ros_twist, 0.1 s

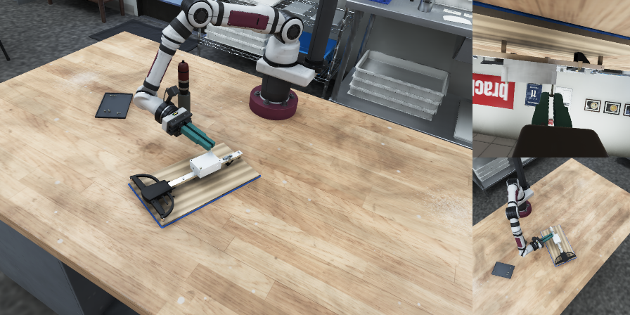R 396 -17 840, 11 98 -18, -99 11 -2, 6. Camera 1030 378 1448, -68 -33 -66, -50 86 8

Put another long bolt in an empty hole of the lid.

twist: {linear: {x: 0.000, y: 0.000, z: -0.015}, angular: {x: 0.00, y: 0.00, z: 0.00}}
gripper: {position: 0.004}
